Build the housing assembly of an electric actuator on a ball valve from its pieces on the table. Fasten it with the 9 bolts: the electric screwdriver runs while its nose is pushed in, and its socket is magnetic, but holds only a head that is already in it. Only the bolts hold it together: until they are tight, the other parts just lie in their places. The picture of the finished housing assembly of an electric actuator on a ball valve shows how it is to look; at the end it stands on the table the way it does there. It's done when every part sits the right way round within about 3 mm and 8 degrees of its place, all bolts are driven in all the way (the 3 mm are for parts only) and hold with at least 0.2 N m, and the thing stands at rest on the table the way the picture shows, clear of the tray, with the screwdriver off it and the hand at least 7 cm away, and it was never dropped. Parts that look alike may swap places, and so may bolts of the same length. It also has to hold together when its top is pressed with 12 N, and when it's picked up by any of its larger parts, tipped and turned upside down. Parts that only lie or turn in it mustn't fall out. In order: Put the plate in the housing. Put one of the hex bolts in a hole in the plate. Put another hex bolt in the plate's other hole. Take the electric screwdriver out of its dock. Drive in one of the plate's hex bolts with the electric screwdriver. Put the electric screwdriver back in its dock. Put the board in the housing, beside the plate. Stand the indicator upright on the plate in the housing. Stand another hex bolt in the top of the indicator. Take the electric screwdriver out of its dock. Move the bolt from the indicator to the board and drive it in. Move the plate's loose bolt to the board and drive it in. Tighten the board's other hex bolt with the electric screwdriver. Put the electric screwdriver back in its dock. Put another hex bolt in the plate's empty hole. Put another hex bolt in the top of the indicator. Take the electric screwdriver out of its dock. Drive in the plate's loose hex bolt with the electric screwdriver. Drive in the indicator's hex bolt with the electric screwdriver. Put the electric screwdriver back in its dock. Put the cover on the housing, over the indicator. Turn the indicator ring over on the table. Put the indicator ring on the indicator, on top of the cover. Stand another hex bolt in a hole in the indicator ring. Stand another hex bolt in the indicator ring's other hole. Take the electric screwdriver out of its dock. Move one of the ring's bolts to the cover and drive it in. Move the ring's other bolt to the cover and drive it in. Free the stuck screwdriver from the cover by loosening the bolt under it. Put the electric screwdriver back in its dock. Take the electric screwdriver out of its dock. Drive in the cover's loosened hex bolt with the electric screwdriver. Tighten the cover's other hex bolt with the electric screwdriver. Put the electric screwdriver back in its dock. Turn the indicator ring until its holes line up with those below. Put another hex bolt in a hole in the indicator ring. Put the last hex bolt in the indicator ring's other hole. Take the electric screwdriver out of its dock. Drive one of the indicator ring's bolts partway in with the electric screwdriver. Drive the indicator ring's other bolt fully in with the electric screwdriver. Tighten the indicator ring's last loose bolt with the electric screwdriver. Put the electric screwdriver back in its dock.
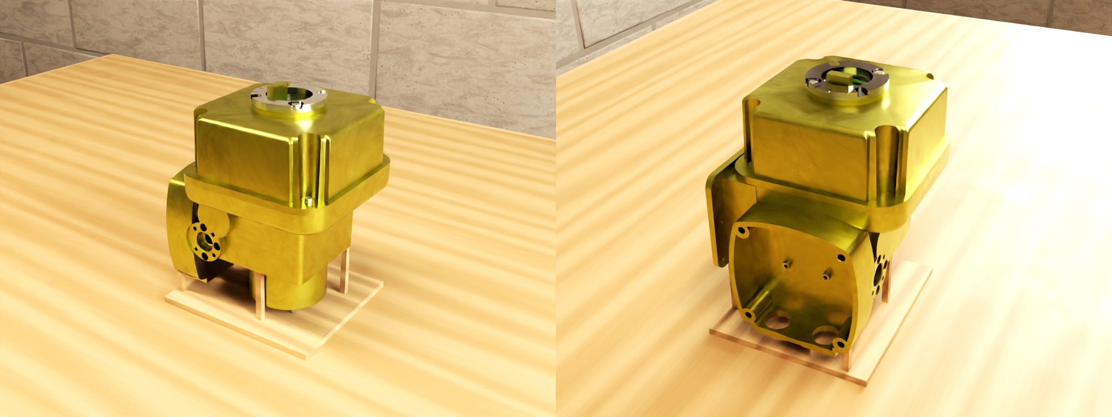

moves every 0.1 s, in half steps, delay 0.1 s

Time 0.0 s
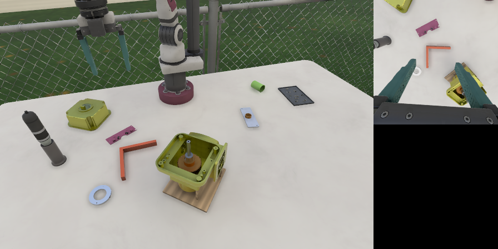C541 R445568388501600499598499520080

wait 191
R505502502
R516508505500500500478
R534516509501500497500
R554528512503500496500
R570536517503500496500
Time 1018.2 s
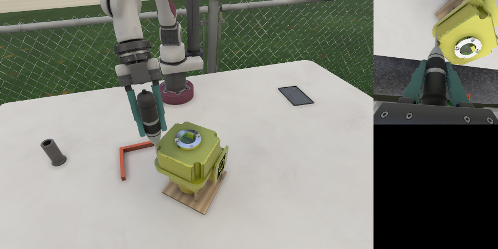C541 R479577333515590460596497529035

hold
hold
hold
hold
hold
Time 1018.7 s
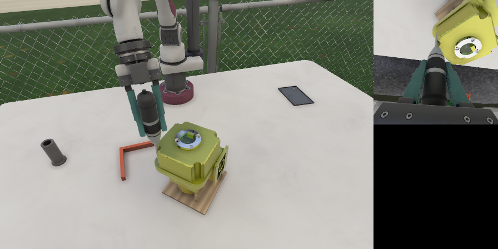C541 R479577333515590460596497529035

hold
hold
hold
hold
hold
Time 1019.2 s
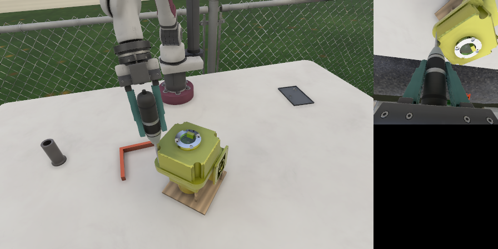C541 R479577333515590460596497529035

hold
hold
hold
hold
hold
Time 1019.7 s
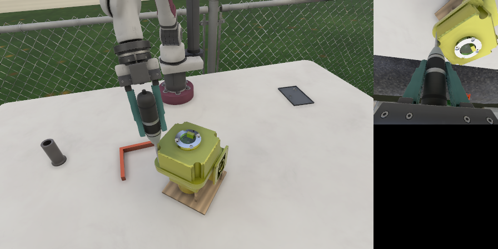C541 R479577333515590460596497529035

hold
hold
hold
hold
hold
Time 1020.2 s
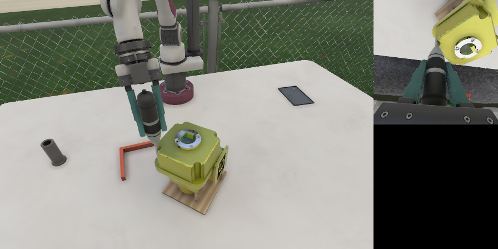C541 R479577333515590460596497529035

hold
hold
hold
hold
hold
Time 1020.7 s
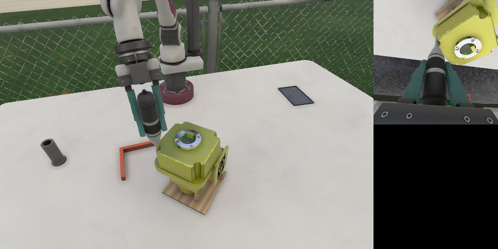C541 R479577333515590460596497529035

hold
hold
hold
hold
R498490501501500497500
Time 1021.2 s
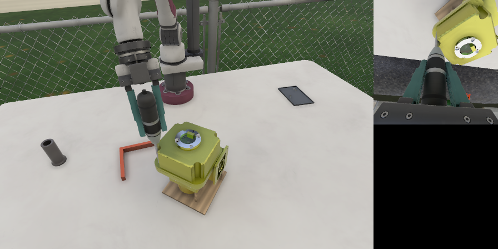C541 R479577333515590460596497529035

R498490501502500495500
R498492501502500492500
R498492501501500490500
R498492501503500489500
R497492499502500487500
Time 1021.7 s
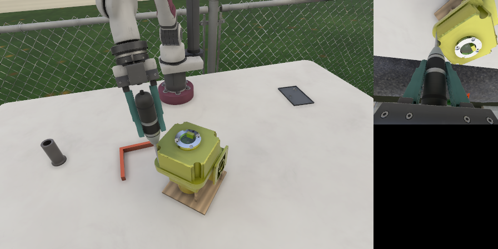C541 R479577333517590461595494530035

R498492501502500487500
hold
hold
hold
hold
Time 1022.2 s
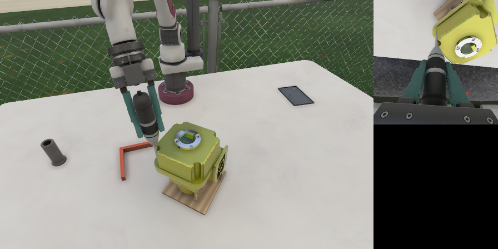C541 R478577332519590461595493530035

hold
hold
hold
R504492503502500492500
R505492504502502495500
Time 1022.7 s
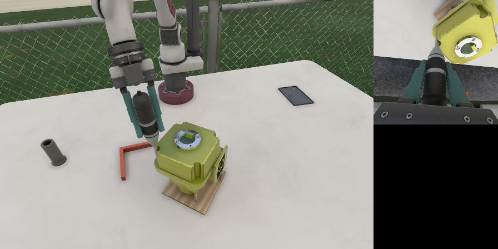C541 R478577332518590460595494530035

R505492504501502497500
R506492503500500500500
R506492503501498502500
R506492503500500504500
R505492504500500504500
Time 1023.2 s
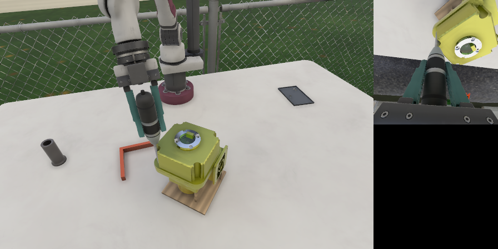C541 R479577333515590459596497529035

hold
hold
hold
hold
hold
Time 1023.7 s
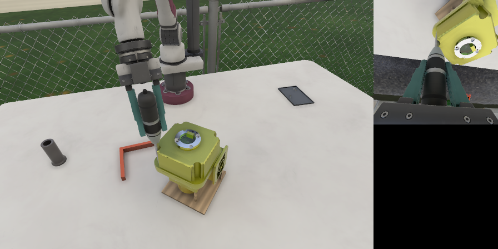C541 R479577333514590460596498529035

hold
hold
R498494501501500497500
R497494499502500495500
R497492499502500492500
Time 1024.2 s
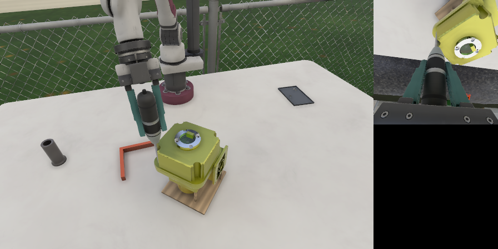C541 R479577333515590460596497529035

R497492499501500490500
R498492501502500487500
R498492501502500487500
hold
R504492503502500495500
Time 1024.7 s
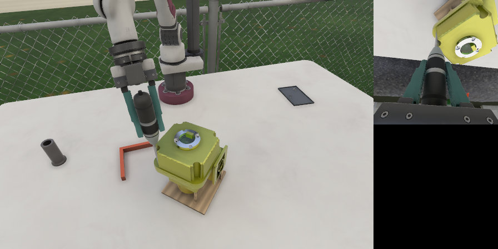C541 R478577333518590461595494530035

R505492502501500497500
R506492503500500500500
R506492503499500503500
R505494502500500504500
hold
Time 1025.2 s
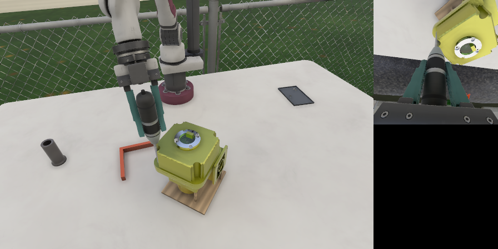C541 R479577333515590460596498529035

R498494501501500497500
R496494502502500492500
R496492502503500489500
R498492501503500489500
R498492501502500487500
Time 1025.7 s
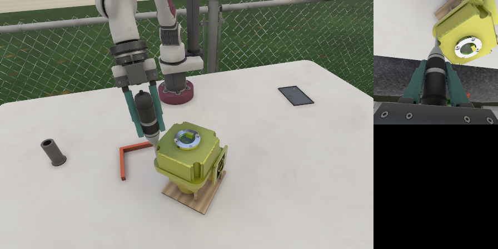C541 R478577333517590460595495530035

R501490502
R504492503502502495500
R506492503502502499500
R506492503500500500500
R506492503499500503500
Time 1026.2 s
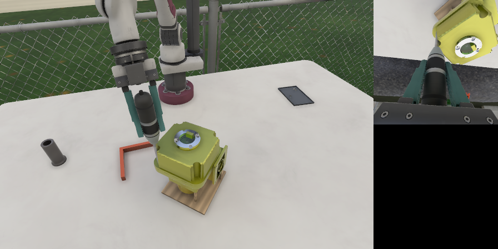C541 R479577333516590460596496529035

R506494503500500504500
R504494503500500500500
R499494503502498495500
R498492501502500492500
R499490503503500489500
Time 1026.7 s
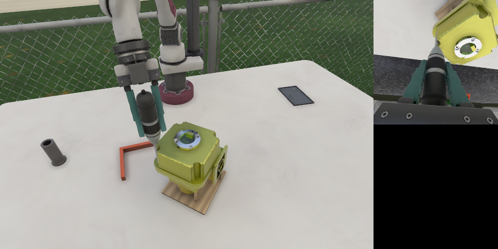C541 R479577333516590460596497529035

R499490503502500487500
R499490503504500486500
R502490504503500489500
R505492504502500495500
R505492504501500497500
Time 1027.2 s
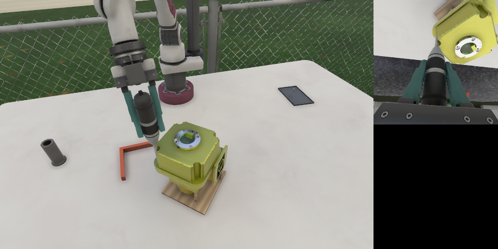C541 R479577332517590460595495530035

R505492504502500499500
R506492503501500502500
R506492503500500504500
R502494504500500500500
R499496503502500495500
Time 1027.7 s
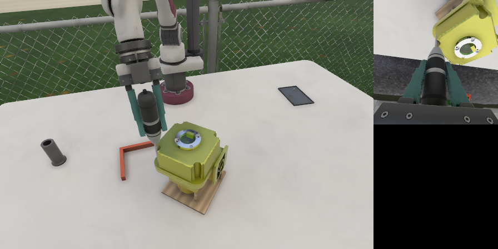C541 R479577333514590460596498529035

R499494503502500492500
R498494501503500489500
R498494501504500486500
R499492503504500486500
R502492504503500489500
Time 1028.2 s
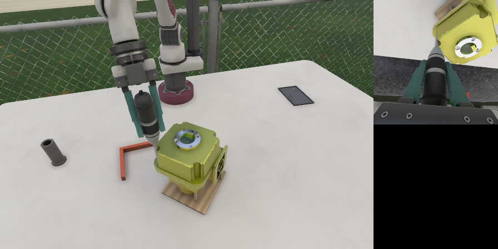C541 R478577332517590460595495530035

R504492503503500494500
R505492504501502497500
R505492504500500500500
R505492504501500502500
R505492504500500504500
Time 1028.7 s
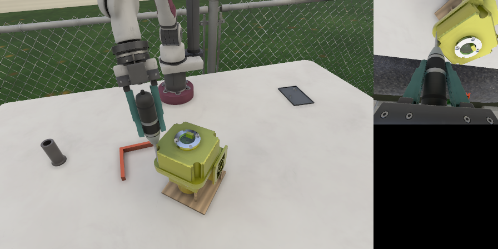C541 R479577333515590460596497529035

R504492503500500500500
R501494502503498496500
R498494501502500492500
R496494502503500489500
R498492501502500487500
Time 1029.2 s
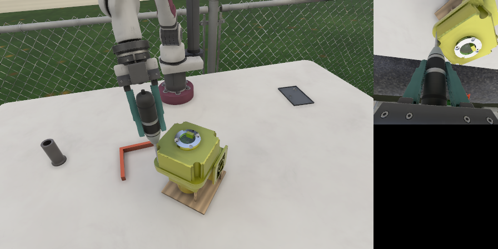C541 R479577333516590460595496529035

R500492500504500486500
R500492500503500489500
R504492503501500493500
R506492503501502497500
R506492503500500500500
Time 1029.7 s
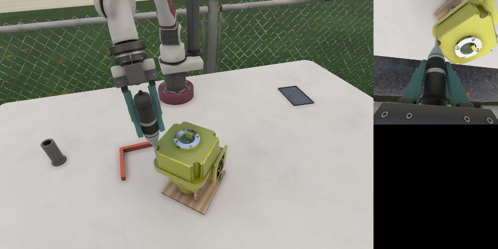C541 R479577333516590460596496529035

R506492503501500502500
R506492503499500503500
R504494503500500500500
R499494503502500495500
R496494502502500492500
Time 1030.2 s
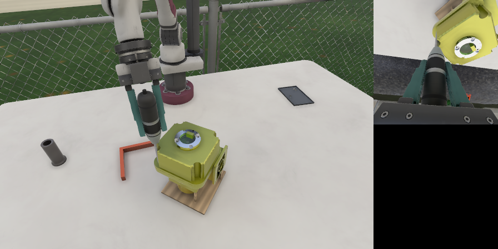C541 R479577333515590460596497529035

R498492501503500489500
R500492500504500486500
R501490502504500486500
R503490501503500489500
R504490503501500493500
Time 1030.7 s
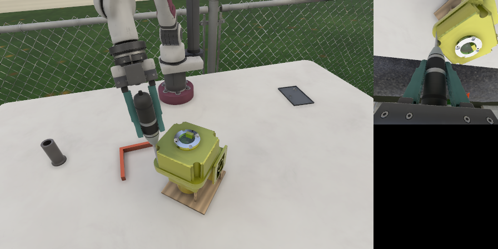C541 R478577332517590460595495529035

R506492503501500497500
R506492503500500500500
R506492503499500503500
R505492504499500503500
R505494504
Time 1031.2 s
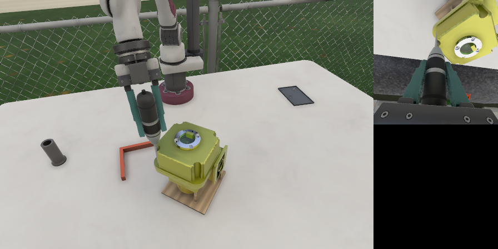C541 R479577333514590459596498529035

hold
hold
hold
hold
hold
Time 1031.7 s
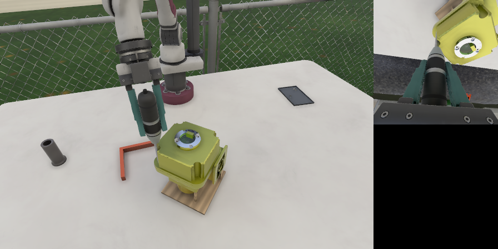C541 R480577333514590459596499529035

hold
hold
hold
hold
hold
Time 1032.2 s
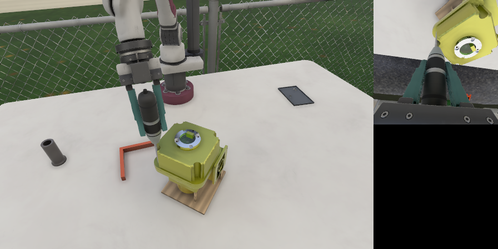C541 R480577333514590459596499529035

hold
R501494502500500500500
hold
hold
hold
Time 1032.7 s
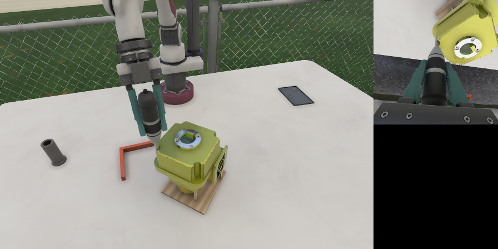C541 R480577333514590459596499529035

hold
hold
hold
hold
hold
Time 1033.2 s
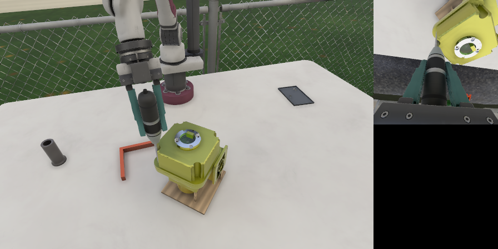C541 R480577333514590459596499529035

hold
hold
hold
hold
hold
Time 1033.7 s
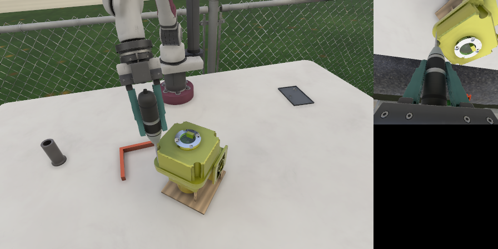C541 R480577333514590459596499529035

hold
hold
hold
hold
hold
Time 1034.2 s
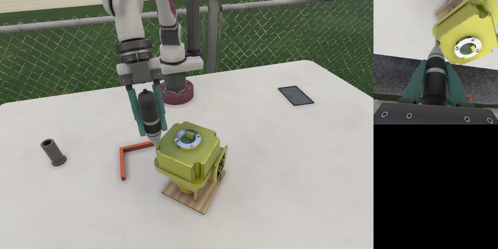C541 R480577333514590459596499529035

hold
hold
hold
hold
hold
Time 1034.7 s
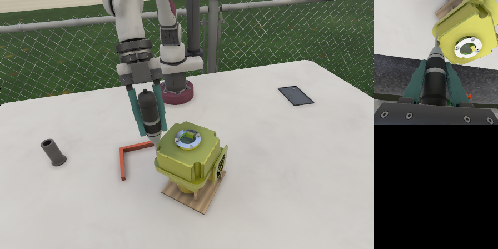C541 R480577333513590460596499529035

hold
hold
hold
hold
hold
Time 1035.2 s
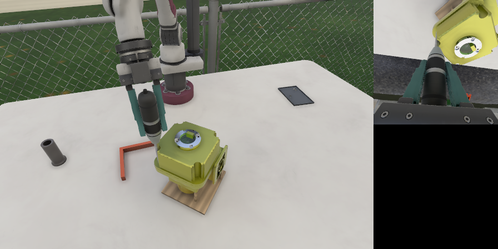C541 R480577333514590459596499529035

hold
hold
hold
hold
hold
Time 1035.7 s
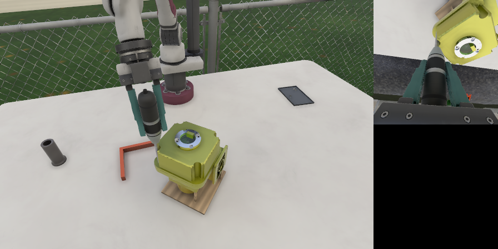C541 R480577333514590459596499529035

hold
hold
hold
hold
hold
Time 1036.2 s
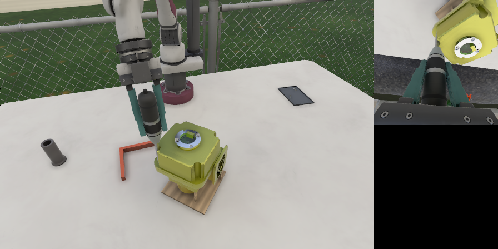C541 R480577333514590459596499529035

hold
hold
hold
hold
R499496503
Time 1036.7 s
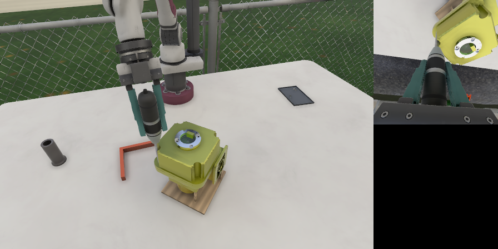C541 R480577333514590460596498529035

R499498503501500497500
R498498501
R501498502503500496500
hold
R501498502
